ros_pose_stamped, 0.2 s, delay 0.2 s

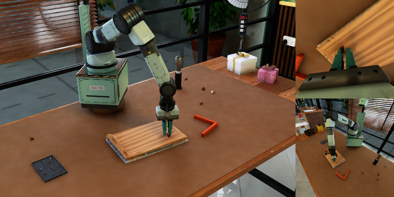R 358 -285 44, 0 0 -100, -96 -27 0, 13. Camera 485 -1601 875, -14 88 -45, 99 15 -2
pose: {position: {x: 0.3582, y: -0.2851, z: 0.0441}, orientation: {x: -0.797, y: 0.604, z: 0.001, w: 0.000}}
gripper: {position: 0.0132}

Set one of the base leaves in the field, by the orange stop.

pose: {position: {x: 0.3581, y: -0.2849, z: 0.0392}, orientation: {x: -0.797, y: 0.605, z: 0.001, w: 0.001}}
